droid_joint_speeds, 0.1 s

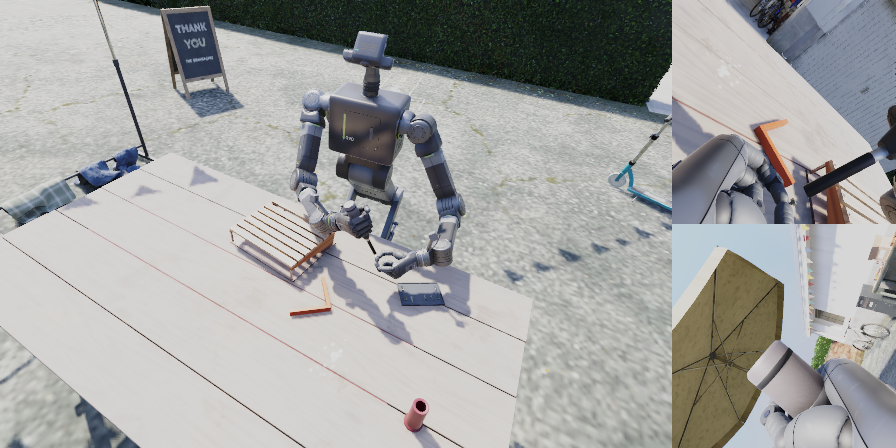R joints 43 -8 -43 65 149 -37 -12, 486 219 311, -42 75 52, 90 41 14, 0, tips 36 65 102, 20 35 72, 5 34 72, -9 29 68, -21 28 67. L joints 10 35 2 89 106 -62 21, 471 239 108, -7 -99 -13, -97 4 22, 0, tips 18 -41 106, 19 -53 107, 6 -45 63, -10 -43 56, -22 -42 51. Torso joints 270. Base. Camera 1292 431 948, -70 -29 -65, -42 90 5

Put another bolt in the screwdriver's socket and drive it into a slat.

[0.00, 0.00, 0.00, 0.00, 0.00, 0.00, 0.00, 1.00, 0.000, 0.000, 0.000, 0.000, 0.000, 0.000, 0.000, 0.000, 0.000, 0.000, 0.000, 0.000, 0.000, 0.000, 0.000, 0.05, 0.04, 0.00, 0.03, 0.00, -0.01, 0.09, 1.00, 0.000, 0.000, 0.000, 0.000, 0.000, 0.000, 0.000, 0.000, 0.000, 0.000, 0.000, 0.000, 0.000, 0.000, 0.000, 0.000, 0.000, 0.000, 0.00]
